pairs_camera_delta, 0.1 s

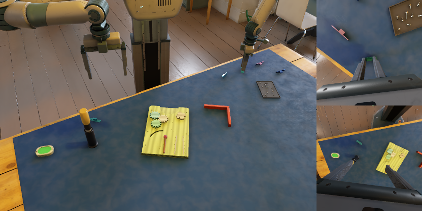R -202 -129 1037, 1 72 69, 99 -12 12, 128. L 531 -242 1618, 1 72 69, -19 68 -71, 28. Base. Camera 1736, 0 -72 -69

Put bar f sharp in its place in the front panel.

R: position x=+0 y=+1 z=+0 rotation rx=-0.1 ry=+0.0 rz=+0.1 | L: position x=-1 y=+5 z=+4 | base forward=+0 left=+0 turn_left=+0.0
